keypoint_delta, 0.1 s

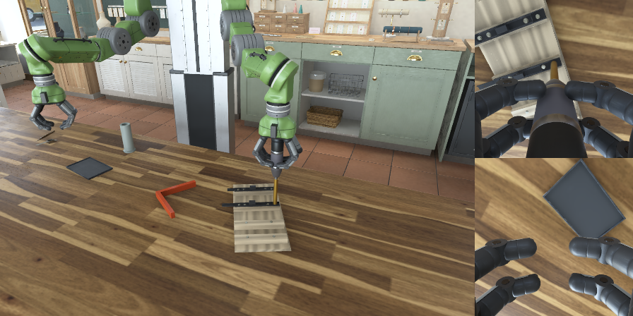R -602 419 1048, -1 100 0, 98 0 20, 26, tips 18 -21 131, 18 21 131, -18 21 130, -18 -21 130. L 99 440 808, 1 100 0, 95 -1 -32, 14, tips 19 16 129, 18 -14 129, -18 -9 128, -18 11 129. Base. Camera 589, -1 46 89, 100 1 0

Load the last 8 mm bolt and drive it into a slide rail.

R500500499496499500505499502t500500500i500500500m500500500r500500500 L500507501486500504512500496t500494497i499511494m499505497r499493497 B500500500
